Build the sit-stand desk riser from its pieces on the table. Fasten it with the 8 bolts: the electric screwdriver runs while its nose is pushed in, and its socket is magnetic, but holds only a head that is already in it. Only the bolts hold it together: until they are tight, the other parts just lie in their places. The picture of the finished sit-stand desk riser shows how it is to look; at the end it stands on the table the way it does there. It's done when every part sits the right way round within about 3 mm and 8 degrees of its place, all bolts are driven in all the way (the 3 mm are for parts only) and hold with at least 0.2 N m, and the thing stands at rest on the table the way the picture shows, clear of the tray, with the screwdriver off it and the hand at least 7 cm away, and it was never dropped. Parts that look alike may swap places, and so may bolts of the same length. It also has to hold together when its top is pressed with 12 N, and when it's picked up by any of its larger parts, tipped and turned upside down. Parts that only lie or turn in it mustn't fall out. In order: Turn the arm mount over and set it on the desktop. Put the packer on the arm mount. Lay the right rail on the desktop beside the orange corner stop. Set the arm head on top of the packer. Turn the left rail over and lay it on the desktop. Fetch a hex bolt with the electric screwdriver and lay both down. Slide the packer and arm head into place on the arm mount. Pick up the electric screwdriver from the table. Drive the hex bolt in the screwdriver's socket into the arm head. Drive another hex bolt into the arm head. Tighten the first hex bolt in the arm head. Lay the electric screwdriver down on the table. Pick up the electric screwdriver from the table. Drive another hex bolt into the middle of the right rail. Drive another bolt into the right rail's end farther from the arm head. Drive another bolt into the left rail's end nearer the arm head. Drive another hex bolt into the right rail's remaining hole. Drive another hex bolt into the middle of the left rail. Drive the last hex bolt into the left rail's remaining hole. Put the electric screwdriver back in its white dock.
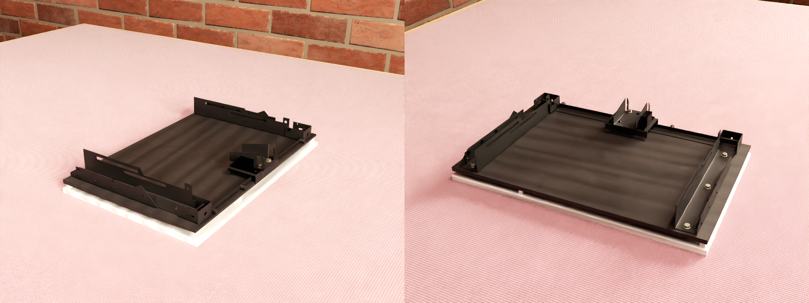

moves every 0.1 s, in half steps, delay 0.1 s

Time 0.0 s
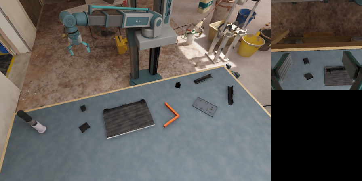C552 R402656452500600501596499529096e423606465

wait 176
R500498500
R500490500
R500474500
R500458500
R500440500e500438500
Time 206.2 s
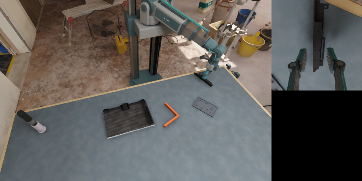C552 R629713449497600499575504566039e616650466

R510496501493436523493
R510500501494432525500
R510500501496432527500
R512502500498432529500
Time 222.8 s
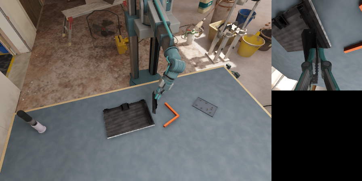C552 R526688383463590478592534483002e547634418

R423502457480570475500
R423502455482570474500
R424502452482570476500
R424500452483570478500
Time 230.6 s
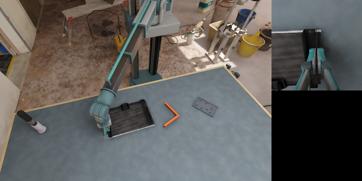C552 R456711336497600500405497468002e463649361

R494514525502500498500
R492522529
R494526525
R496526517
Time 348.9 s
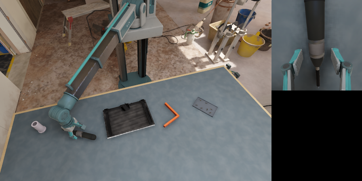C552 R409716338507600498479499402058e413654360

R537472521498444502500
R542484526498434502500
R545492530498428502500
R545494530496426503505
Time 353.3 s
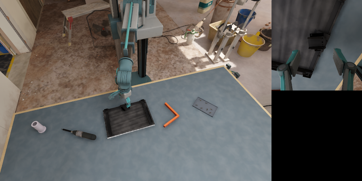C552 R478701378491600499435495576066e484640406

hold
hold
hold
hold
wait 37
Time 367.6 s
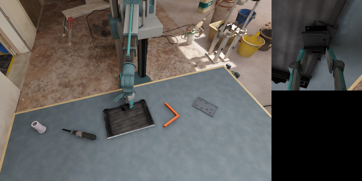C552 R483716383494600498434498575038e487653412

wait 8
R500500500500500500472
hold
hold
hold
hold
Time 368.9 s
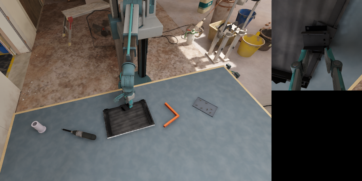C552 R483716383494600498434498575025e487653412

hold
hold
R500500500500500500492
hold
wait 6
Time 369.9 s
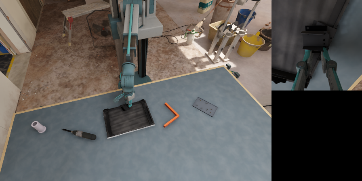C552 R483716383495600498434498575017e487653412

hold
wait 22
R500498500
R500494500
R500490502500502500500
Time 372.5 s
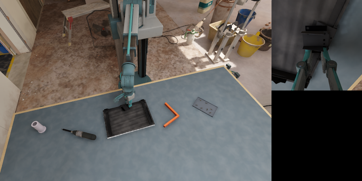C552 R483716383495600498434498575017e487653412

R500486502
R502486502500510498500
R502490500500518498500
R502494500502526498500
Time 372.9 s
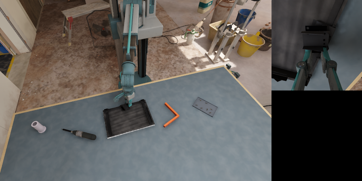C552 R483714383495600498435498576017e487651412

R502496500501530496500
R502498500501532496500
R502498500501532496500
R500500500501532496500
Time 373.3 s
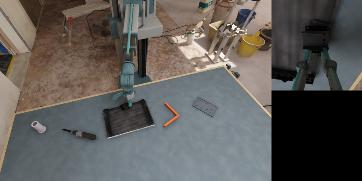C552 R483714384496600499447499585017e486650412

R498498498502530498500
R498498500500526498500
R500498500500518498500
R500500500500512498500
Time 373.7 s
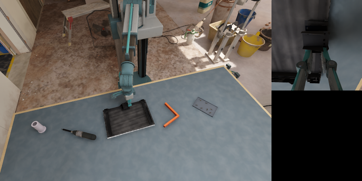C552 R482714384498600500461499592017e486650411

hold
R500500500
hold
hold
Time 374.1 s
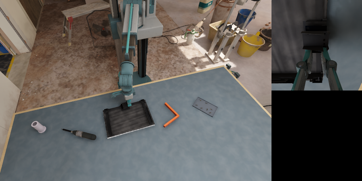C552 R482714384499600500466499594017e485650411

hold
hold
hold
hold
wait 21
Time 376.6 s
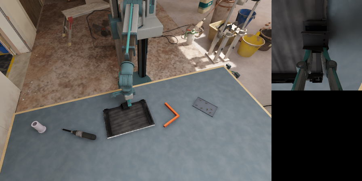C552 R482713384499600500466499594017e485650411

hold
hold
hold
hold
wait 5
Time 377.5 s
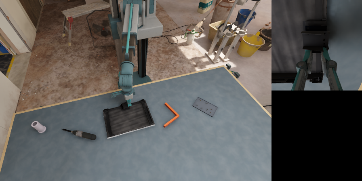C552 R482713384499600500466499594017e485650411

hold
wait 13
R500502500
R500504500
R498508500
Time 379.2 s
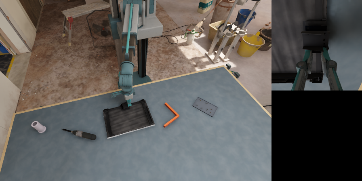C552 R482714384499600500466499594017e485650411

R498512500
R498512500
R500512500
R500510502
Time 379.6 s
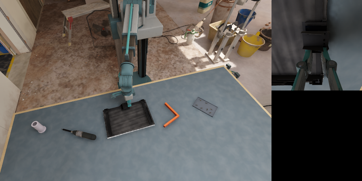C552 R482715384499600500466499594017e485651411

R500508502
hold
R500502500
hold
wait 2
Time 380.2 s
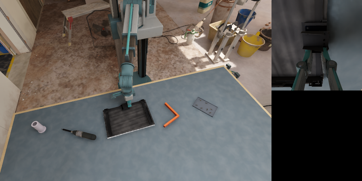C552 R482716384499600500466499594017e485653411

hold
hold
hold
hold
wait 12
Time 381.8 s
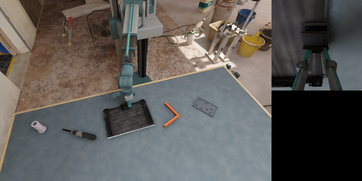C552 R482716384499600500466499594017e485653411

hold
hold
hold
hold
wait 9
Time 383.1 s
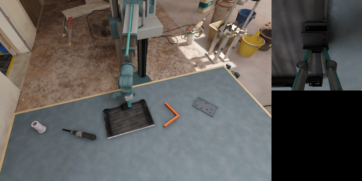C552 R482716384499600500466499594017e485653411

hold
hold
hold
hold
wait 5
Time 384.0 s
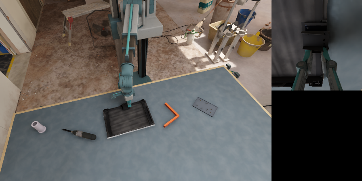C552 R482716384499600500466499594017e485653411

hold
hold
hold
hold
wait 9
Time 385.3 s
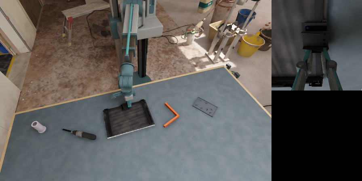C552 R482716384499600500466499594017e485653411

hold
hold
hold
hold
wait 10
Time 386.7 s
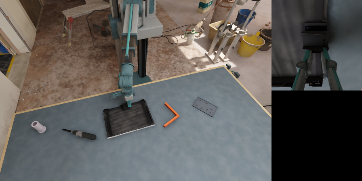C552 R482716384499600500466499594017e485653411

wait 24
R500502500500500500514
hold
hold
hold
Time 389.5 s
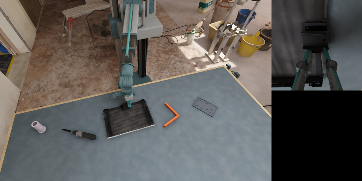C552 R482716384499600500466499594023e485653411

hold
hold
hold
hold
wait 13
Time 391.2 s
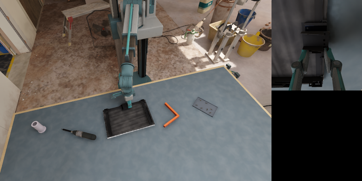C552 R482717384499600500466499594031e485653411

hold
hold
hold
hold
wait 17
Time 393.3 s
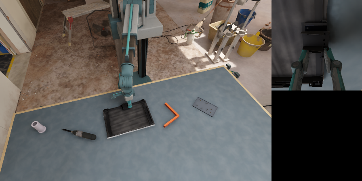C552 R482717384499600500466499594031e485653411

hold
hold
hold
hold
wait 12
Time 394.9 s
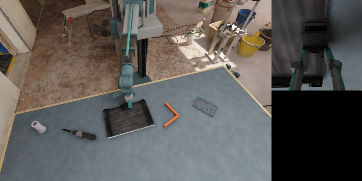C552 R482717384499600500466499594031e485653411

hold
R500498500
R502496500
R502484502
R505466503
R502448502500502500500
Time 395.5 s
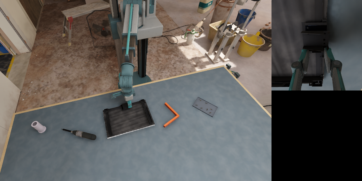C552 R482716384499600500466499594031e485652411

R498438498500506500500
R489440491500518500503
R473454482500534500500
R460472473500552500506
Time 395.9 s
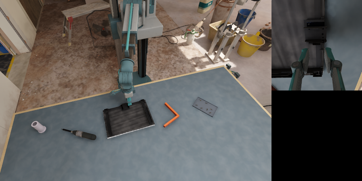C552 R482707384499600500469499595031e485645411

R451486469500564500500
R447494465500570502500
R443496466500572502500
R441496466500574502505
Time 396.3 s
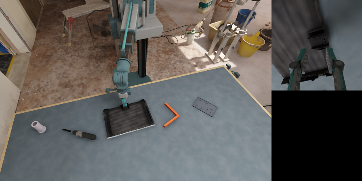C552 R474704380499600501499499600037e479642407

R441496466500574500500
R441496466500574500500
R440496464500574500500
R440496464500574500505
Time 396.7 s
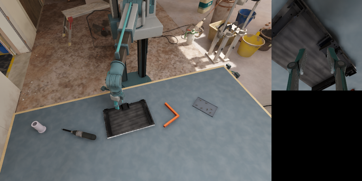C552 R464703376499600501539499592042e472642401

R441496466500574500500
R443496468500574500500
R443496470500574502503
R443496470500574502506
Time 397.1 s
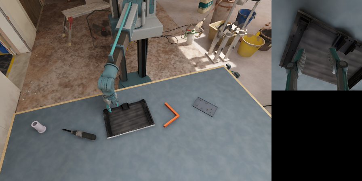C552 R455702372500600502572499570047e463641396

R441496468500574502500
R439496468500574500500
R441496468500574500500
R441496470500574500505
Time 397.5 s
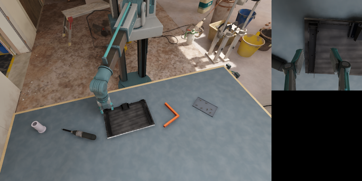C552 R447702369500600502593499536053e456641390

R443496468500574500500
R443496466500574500500
R442496464500574500503
R442496464500574502505
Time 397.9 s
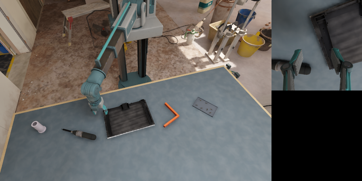C552 R438701365501600502600499496058e447640385

R443498466500574502500
R443498468500574502503
R441498468498574500500
R441496468498574500500
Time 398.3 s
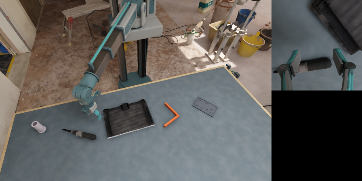C552 R431701360501600502590500457067e439640379

R441494468498574500500
R441494468500574500505
R443494466500574500500
R444496463500574500500
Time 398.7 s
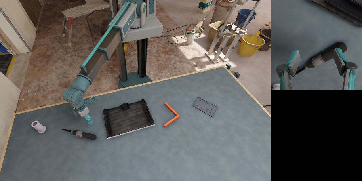C552 R423700355502600500566499425072e431639374

R442496464500574500503
R442496464500574500505
R440498464500574500500
R443498466500572500503
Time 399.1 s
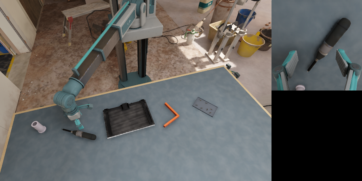C552 R415699348502600500531499405076e422639369

R443498470500570500500
R450496473500564500500
R461498479500550502500
R473498484500534502500
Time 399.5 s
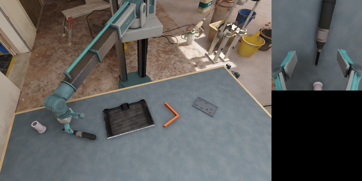C552 R407699342502600499489500401079e413639362

R484500490500520502500
hold
hold
hold
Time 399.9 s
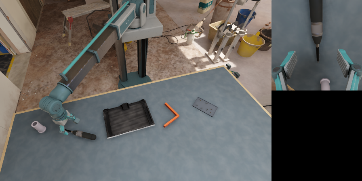C552 R404699340501600499478500403079e411639361

hold
hold
hold
hold
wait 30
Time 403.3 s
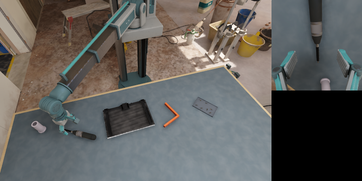C552 R404699340501600499477500403079e411639361

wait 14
R504508499
R510520497
R520542495
R527560492500500500503
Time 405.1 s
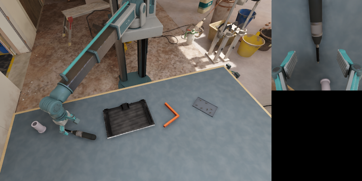C552 R405700340501600499477500403079e412639361

R531576492
R529584492500500498486
R522584495
R512578498
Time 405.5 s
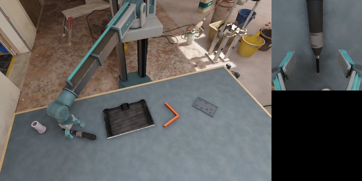C552 R409710338501600499477500403082e415649360

R504562501
R500548502
R500532500
R498522500
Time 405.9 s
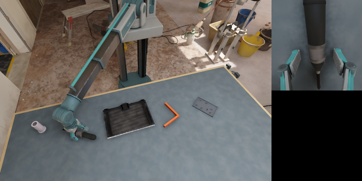C552 R410721338502600499477500403066e416658359

hold
hold
hold
hold
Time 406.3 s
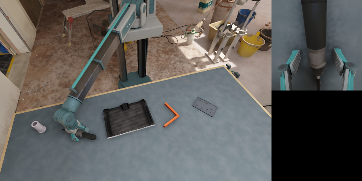C552 R410724338502600499477500403066e416661359

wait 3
R500500500500500500460
R500500500500500500460
R500500500500500500460
hold
R500500500500500500460
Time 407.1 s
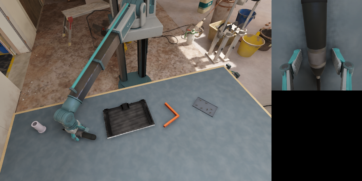C552 R410724338502600499477500403053e416661359

R500500500500500500461
hold
hold
hold
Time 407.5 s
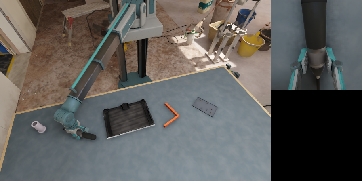C552 R410724338502600499477499403034e416661359

hold
hold
hold
hold
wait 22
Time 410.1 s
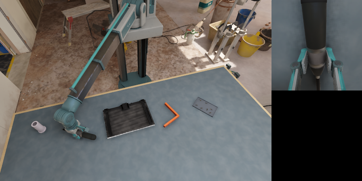C552 R410724338502600499478499403034e416661359

hold
hold
hold
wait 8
R500498500
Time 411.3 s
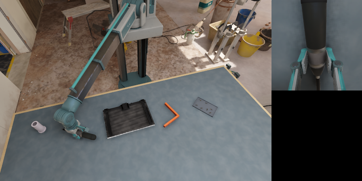C552 R410724338502600499478499403034e416661359

R500492500
R500480500
R500462500
R505446503496500499500
R516436516489504495500
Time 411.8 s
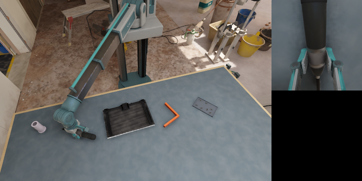C552 R410722338502600499477500403034e416659359

R535436531480510487500
R557438548466520476500
R579444562457526468500
R592446568452530462500
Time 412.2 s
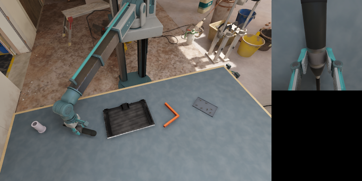C552 R414712342507599490473492404034e418651368

R598444567450530459500
R598442567451530454500
R598440567451528452500
R598440567453528450500
